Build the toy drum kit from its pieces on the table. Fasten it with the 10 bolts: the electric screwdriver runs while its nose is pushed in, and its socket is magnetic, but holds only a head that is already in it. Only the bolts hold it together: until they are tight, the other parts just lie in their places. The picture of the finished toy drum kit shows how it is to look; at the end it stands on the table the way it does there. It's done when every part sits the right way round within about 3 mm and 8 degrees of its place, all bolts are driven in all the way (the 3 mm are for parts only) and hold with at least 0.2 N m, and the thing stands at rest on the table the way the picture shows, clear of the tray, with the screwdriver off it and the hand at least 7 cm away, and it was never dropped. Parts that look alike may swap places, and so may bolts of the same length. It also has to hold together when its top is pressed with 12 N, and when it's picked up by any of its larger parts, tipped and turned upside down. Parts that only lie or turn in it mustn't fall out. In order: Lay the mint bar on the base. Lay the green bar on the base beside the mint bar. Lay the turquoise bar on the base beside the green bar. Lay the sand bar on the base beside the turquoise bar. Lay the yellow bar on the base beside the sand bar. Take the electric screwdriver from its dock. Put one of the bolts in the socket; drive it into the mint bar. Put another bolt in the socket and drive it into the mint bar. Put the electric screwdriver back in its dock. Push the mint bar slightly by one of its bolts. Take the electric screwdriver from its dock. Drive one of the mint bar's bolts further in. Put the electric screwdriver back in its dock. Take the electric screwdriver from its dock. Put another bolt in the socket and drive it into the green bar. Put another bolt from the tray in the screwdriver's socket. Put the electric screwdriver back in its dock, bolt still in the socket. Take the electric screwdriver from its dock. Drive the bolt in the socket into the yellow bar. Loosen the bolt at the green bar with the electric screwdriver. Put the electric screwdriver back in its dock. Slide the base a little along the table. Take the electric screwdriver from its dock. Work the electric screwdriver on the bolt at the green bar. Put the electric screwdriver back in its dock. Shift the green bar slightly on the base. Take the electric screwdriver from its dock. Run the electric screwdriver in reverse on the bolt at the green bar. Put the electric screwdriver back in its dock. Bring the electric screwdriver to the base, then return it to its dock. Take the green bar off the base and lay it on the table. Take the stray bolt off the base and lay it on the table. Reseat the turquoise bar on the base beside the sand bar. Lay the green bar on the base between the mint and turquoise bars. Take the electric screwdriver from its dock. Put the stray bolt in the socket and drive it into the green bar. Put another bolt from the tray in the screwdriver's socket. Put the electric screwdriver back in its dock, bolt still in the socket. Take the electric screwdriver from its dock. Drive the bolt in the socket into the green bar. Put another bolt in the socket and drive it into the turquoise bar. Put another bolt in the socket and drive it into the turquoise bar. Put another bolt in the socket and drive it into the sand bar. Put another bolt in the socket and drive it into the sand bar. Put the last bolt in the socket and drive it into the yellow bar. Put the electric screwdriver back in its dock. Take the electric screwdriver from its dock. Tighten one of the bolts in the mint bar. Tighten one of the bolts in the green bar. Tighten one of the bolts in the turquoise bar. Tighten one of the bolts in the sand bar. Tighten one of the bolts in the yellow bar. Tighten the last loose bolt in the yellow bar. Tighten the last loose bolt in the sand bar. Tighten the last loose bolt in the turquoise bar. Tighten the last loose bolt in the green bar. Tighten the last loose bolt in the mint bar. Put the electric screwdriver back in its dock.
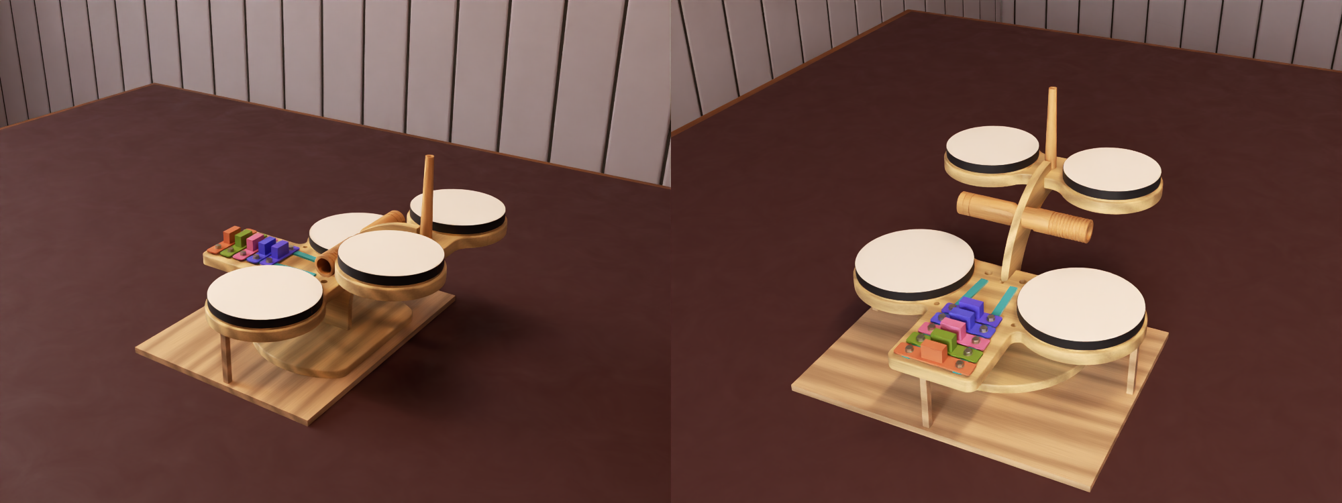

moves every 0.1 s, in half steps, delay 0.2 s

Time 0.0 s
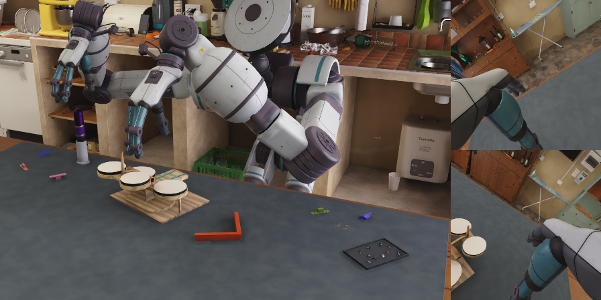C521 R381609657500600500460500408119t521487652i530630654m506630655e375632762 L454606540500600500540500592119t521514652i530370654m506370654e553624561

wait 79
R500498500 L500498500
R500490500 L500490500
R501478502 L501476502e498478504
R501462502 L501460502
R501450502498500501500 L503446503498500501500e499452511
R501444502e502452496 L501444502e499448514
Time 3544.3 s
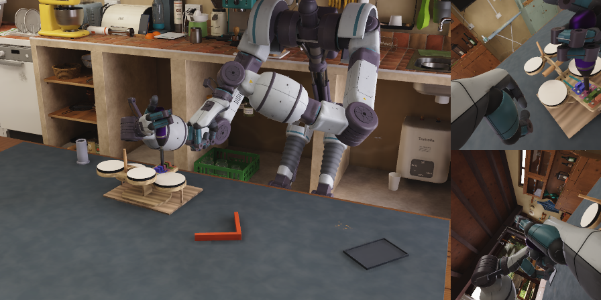C521 R461628663594467490486489402000t590615598i531551598m508542582e486681776 L481652639500600500562500579000t524456634i527428635m509446593e606638662

hold
hold
hold
hold
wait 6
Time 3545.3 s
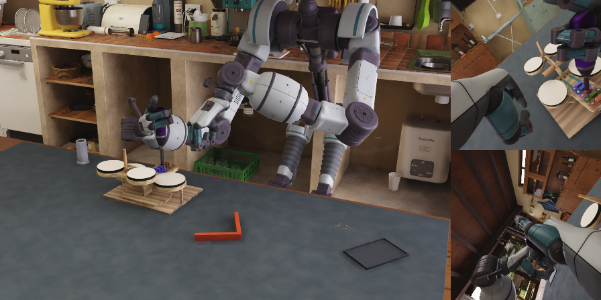C521 R461628663594467490486489402000t590615598i531551598m508542582e486681776 L481652639500600500562500579000t524456634i527428635m509446593e606638662

hold
hold
hold
hold
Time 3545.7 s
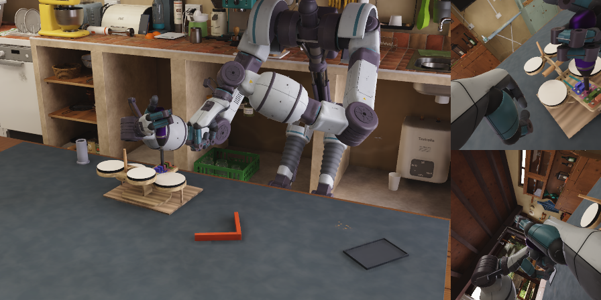C521 R461628663594467490486489402000t590615598i531551598m508542582e486681776 L481652639500600500562500579000t524456634i527428635m509446593e606638662

hold
hold
hold
hold
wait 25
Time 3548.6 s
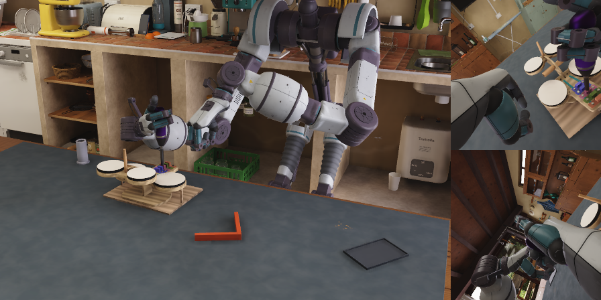C521 R461628663594467490486489402000t590615598i531551598m508542582e486681776 L481652639500600500562500579000t524456634i527428635m509446593e606638662

hold
hold
hold
hold
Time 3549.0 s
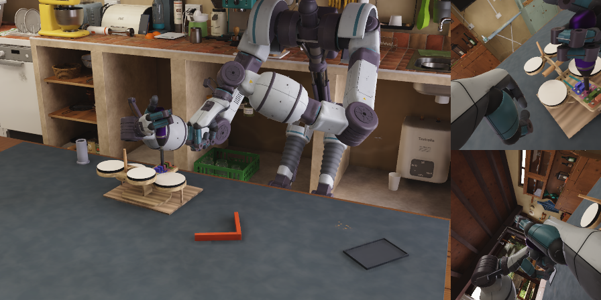C521 R461628663594467490486489402000t590615598i531551598m508542582e486681776 L481652639500600500562500579000t524456634i527428635m509446593e606638662

hold
hold
hold
hold
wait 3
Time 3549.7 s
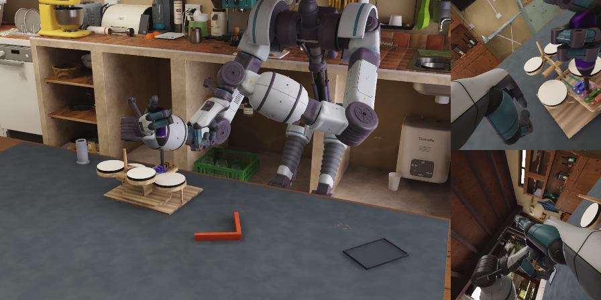C521 R461628663594468490486489402000t590615598i531551598m507542582e486681776 L481652639500600500562500579000t524456634i527428635m509446593e606638662

hold
hold
hold
hold
hold
Rm499501495
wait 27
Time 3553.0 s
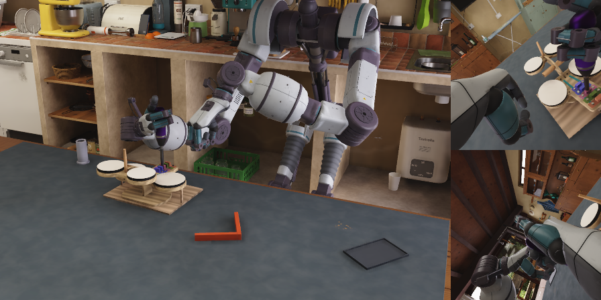C521 R461628663594468490486489402000t590615598i531551598m507542582e486681776 L481652639500600500562500579000t524456634i527428635m509446593e606638662

hold
hold
hold
hold
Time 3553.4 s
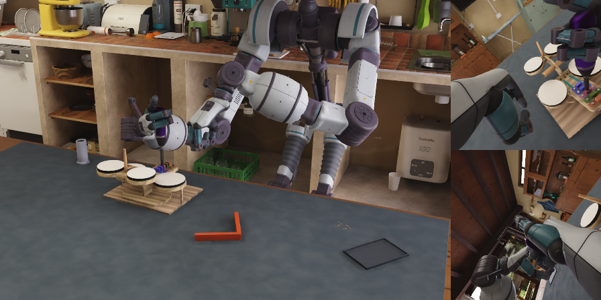C521 R461628663594468490486489402000t590615598i531551598m507542582e486681776 L481652639500600500562500579000t524456634i527428635m509446593e606638662

R504496502
R510494507
R523492513502500501500
R534490518
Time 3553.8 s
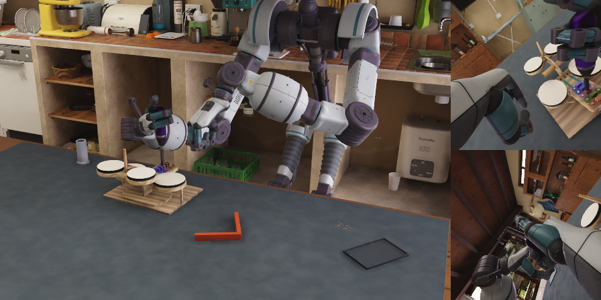C521 R462627663594467490486489402000t590615598i531551598m507542582e487682777 L481652639500600500562500579000t524456634i527428635m509446593e606638662

R536492517
R531494514
R518498508
R507496503
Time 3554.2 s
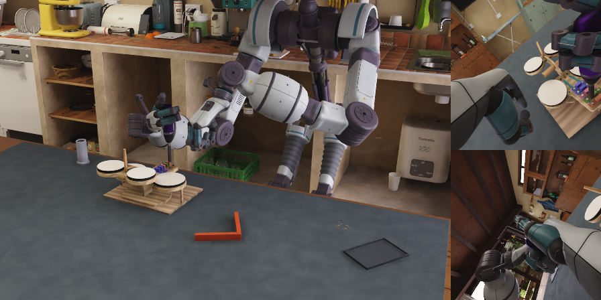C521 R469626666594467490486490402000t590615598i531551598m507542582e491685781 L481652639500600500562500579000t524456634i527428635m509446593e606638662

hold
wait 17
R500500500
R502504501
R502510501
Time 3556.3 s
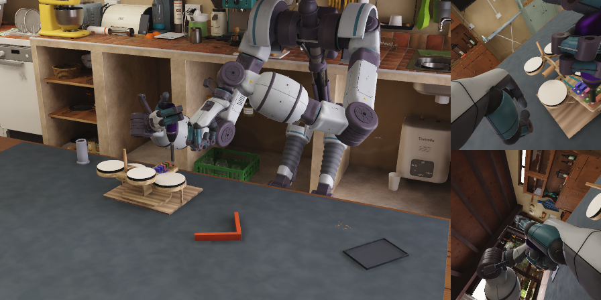C521 R470626667594467490486489402000t590615598i531551598m507542582e491685781 L481652639500600500562500579000t524456634i527428635m509446593e606638662

R502514501
R502514501
R502510501
R502506501499498502500
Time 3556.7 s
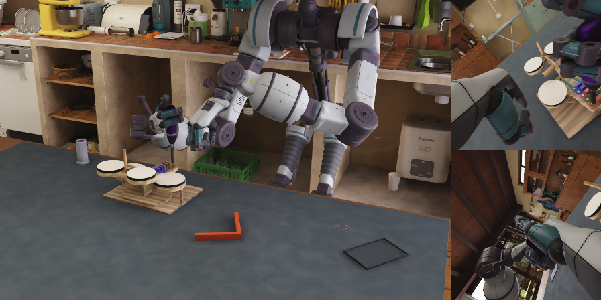C521 R470628667594467490486489402000t590615598i531551598m507542582e492686782 L481652639500600500562500579000t524456634i527428635m509446593e606638662

R500508500
R500512500i500499495
R500516500m500501494
R498518499
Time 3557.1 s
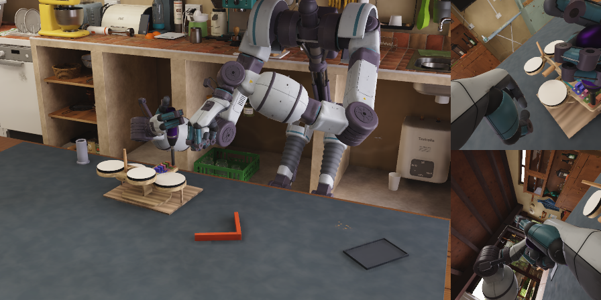C521 R470630667594468491486489402000t590615598i531551598m507542582e492686782 L481652640500600500562500579000t524456634i527428635m509446593e606638662

hold
hold
R497508501
hold
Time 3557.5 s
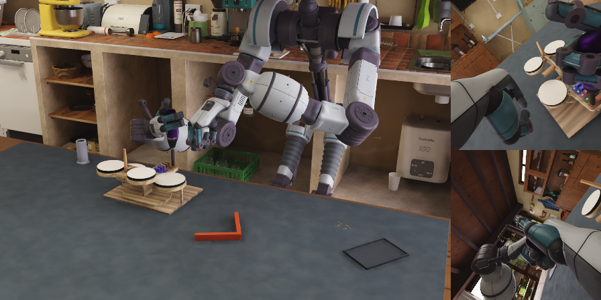C521 R470631667595469491487488402000t590615598i531551598m508542582e492686782 L481652640500600500562500579000t524456634i527428635m509446593e606638662

R496508498
hold
hold
hold
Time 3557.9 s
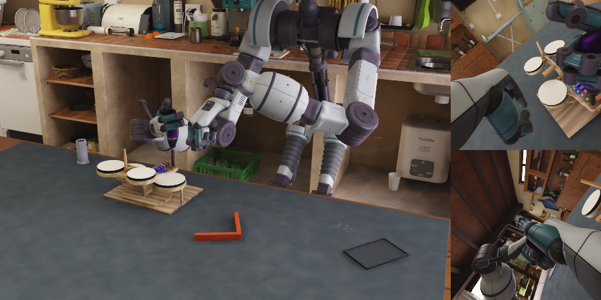C521 R470632667595469491487488402000t590615598i531551598m508542582e492686782 L481652640500600500562500579000t524456634i527428635m509446593e606638662

R498508499
hold
hold
R497508501
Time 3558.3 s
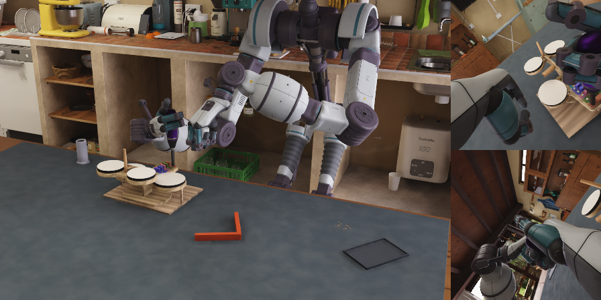C521 R470632667595469491487488402000t590615598i531551598m508542582e492686782 L481652640500600500562500579000t524456634i527428635m509446593e606638662

hold
hold
hold
R498510499
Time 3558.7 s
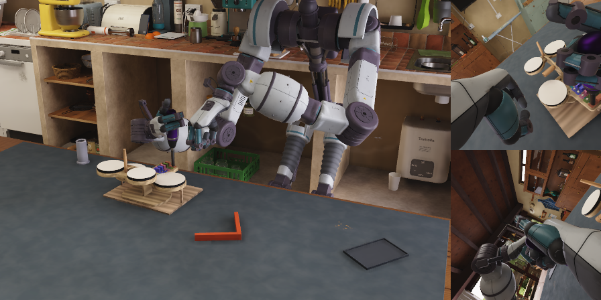C521 R470632667595469491487488402000t590615598i531551598m508542582e492686782 L481652640500600500562500579000t524456634i527428635m509446593e606638662

hold
Ri500499495
R496508500
R496506500
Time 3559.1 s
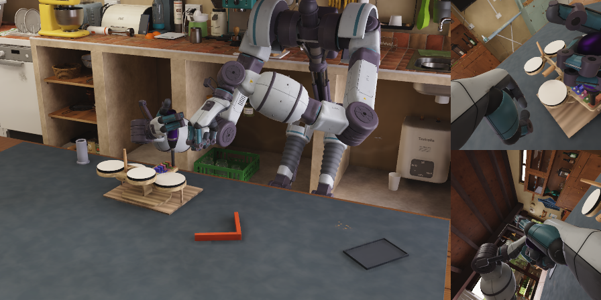C521 R471632667595469492487488402000t590615598i531550598m508542581e492686782 L481652640500600500562500579000t524456634i527428635m509446593e606638662

R497502501
R498498499
R496496498501506498500e502506514
R496496498501508498500e498504519
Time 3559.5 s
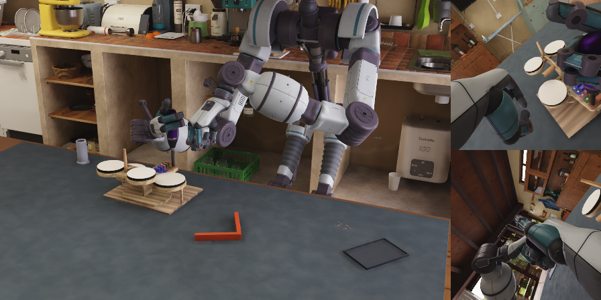C521 R471631667595469492487488402000t590615598i531550598m508542581e492686782 L481652639500600500562500579000t524456634i527428635m509446593e606638662

R498498504503498499500
R497496505503490499500
R497496501502500501500
R500496496501510503500
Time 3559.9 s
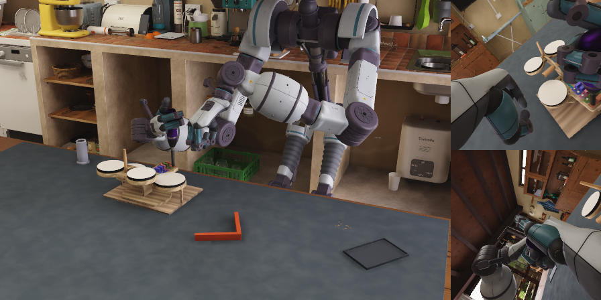C521 R470631668594467492488488401000t590615598i531550598m508542581e491686783 L481652639500600500562500579000t524456634i527428635m509446593e606638662

R502494501501502503500
R500494504501492503500
R500494500501496503500
R502498496503506504500
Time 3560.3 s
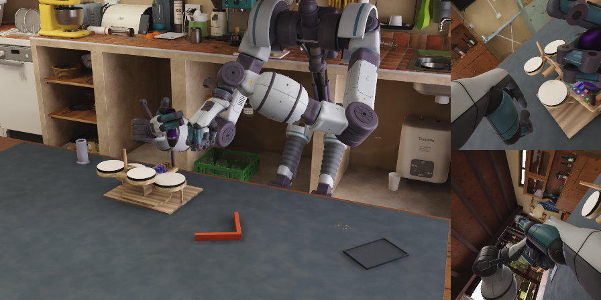C521 R470630667594466491487488402000t590615598i531550598m508542581e491685783 L481652639500600500562500579000t524456634i527428635m509446593e606638662

R503496499
R504492502501500503500
hold
R500498500
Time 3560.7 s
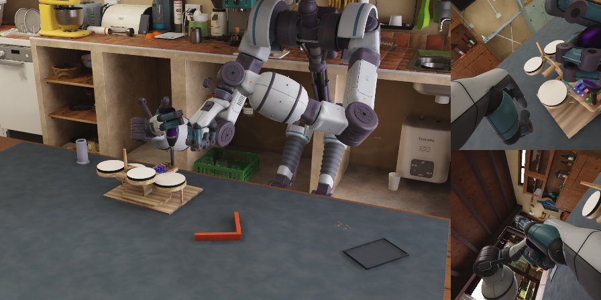C521 R470629667594467489485489402000t590615598i531550598m508541581e491686783 L481652639500600500562500579000t524456634i527428635m509446593e606638662

hold
hold
hold
hold
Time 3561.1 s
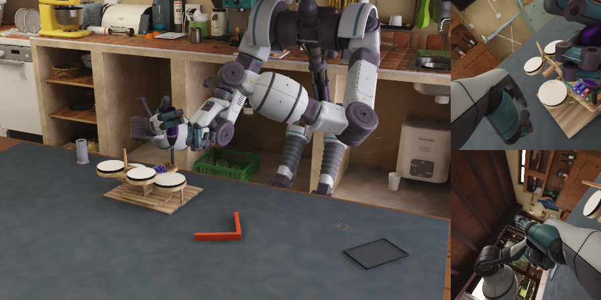C521 R470629667594467490486489402000t590615598i531550598m508541581e490686783 L481652639500600500562500579000t524456634i527428635m509446593e606638662

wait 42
R500496500
R500494500
R497490496
R493486490
R493484488
R493488488
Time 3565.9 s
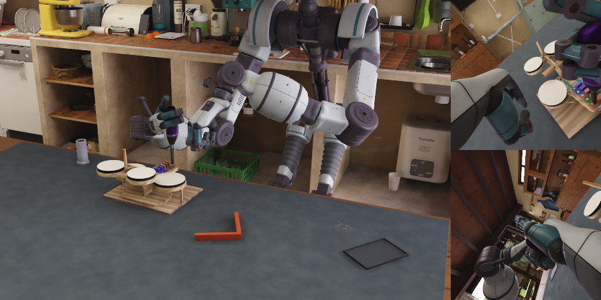C521 R470628667594467490486489402000t590615598i531550598m508541581e490685782 L481652639500600500562500579000t524456634i527428635m509446593e606638662

R493492490
hold
R500498500500500500500
hold
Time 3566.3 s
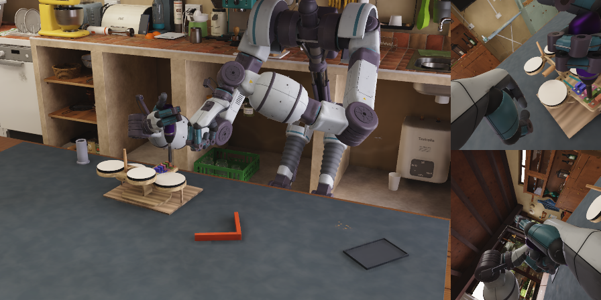C521 R468626664594468491486489402000t590615598i531550598m508541581e488683780 L481652639500600500562500579000t524456634i527428635m509446593e606638662

hold
hold
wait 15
R501502498
R500508496499500502500
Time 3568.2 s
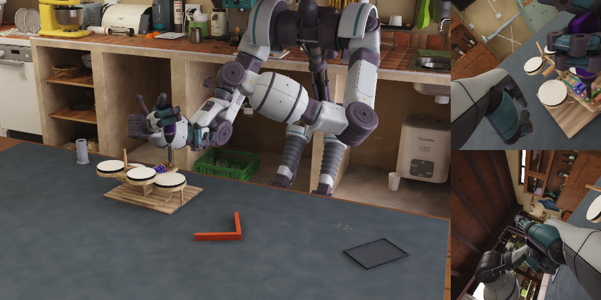C521 R468626664594467491486489402000t590615598i531550598m508541581e488684780 L481652639500600500562500579000t524456634i527428635m509446593e606638662

R500512496
R498514495
R499512497
R502506501
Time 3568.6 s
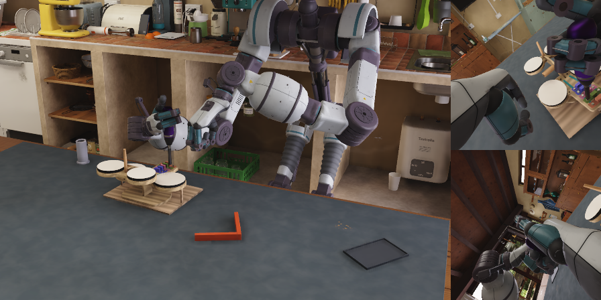C521 R468628663594467491486489402000t590615598i531550598m508541581e489683779 L481652639500600500562500579000t524456634i527428635m509446593e606638662

R502506501
R502508501
R500514500m500501494
R499518497
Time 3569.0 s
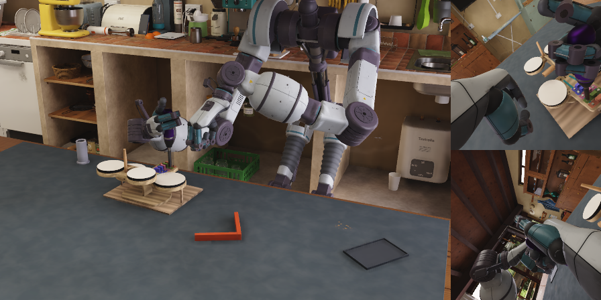C521 R468630663594467491486489402000t590615598i531550598m508541581e489684779 L481652640500600500562500579000t524456634i527428635m509446593e606638662

R499516497
hold
hold
R495514497
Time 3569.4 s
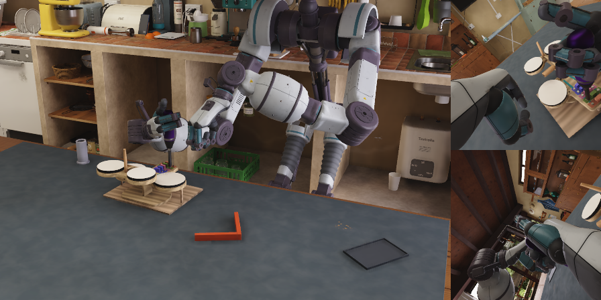C521 R469631663594469491486488402000t590615598i531550598m508541581e489684780 L481652640500600500562500579000t524456634i527428635m509446593e606638662

hold
R497508501
hold
hold
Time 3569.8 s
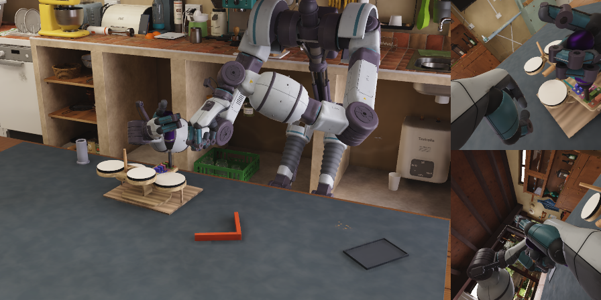C521 R468632663594468491486488402000t590615598i531550598m508541581e489684779 L481652640500600500562500579000t524456634i527428635m509446593e606638662

hold
R498508499
hold
hold
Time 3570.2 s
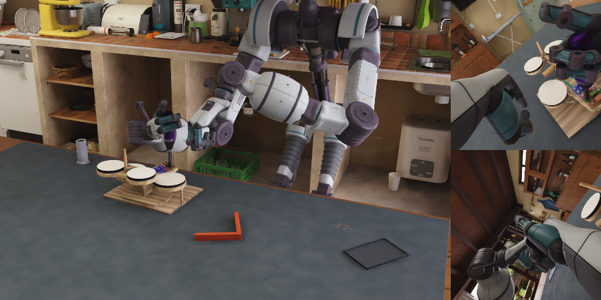C521 R468632663594468491486488402000t590615598i531550598m508541581e489684779 L481652640500600500562500579000t524456634i527428635m509446593e606638662

hold
hold
hold
Ri500499495
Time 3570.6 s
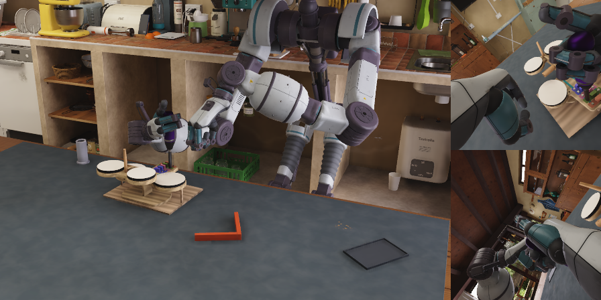C521 R469632663594468491487488402000t590615598i531549597m508541580e489684779 L481652640500600500562500579000t524456634i527428635m509446593e606638662

Rm499502494
hold
hold
hold
R496502500
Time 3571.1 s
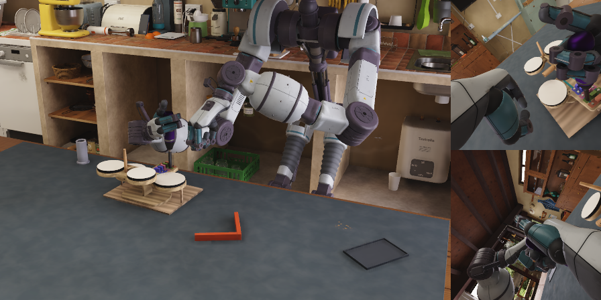C521 R469632663594468491487488402000t590615598i531549597m508541580e490684779 L481652640500600500562500579000t524456634i527428635m509446593e606638662

R496498500
R496496498500504500500
R499496497500508500500
R499496502500500500500
R499496506502490501500
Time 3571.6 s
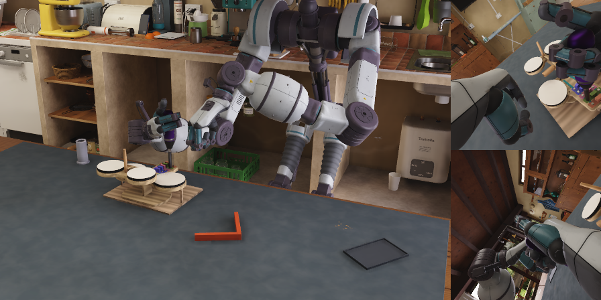C521 R468631663594467489485488402000t590615598i531549597m507541580e490684780 L481652639500600500562500579000t524456634i527428635m509446593e606638662

R499496502501496503500
R499496497500508504500
R501494498500504504500i500499494
R500494504501492503500
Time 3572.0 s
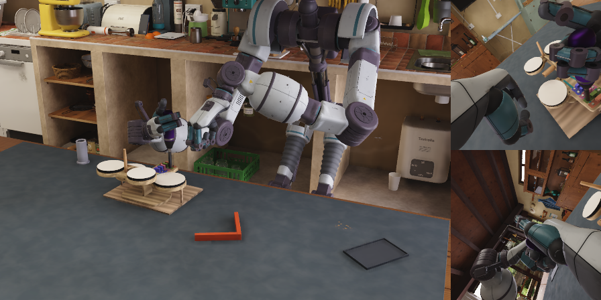C521 R468630663594466491486489402000t590615598i531549597m507541580e490684780 L481652639500600500562500579000t524456634i527428635m509446593e606638662

R501494503500494504500
R501498498500504504500m500501494
R501494498
R501492503
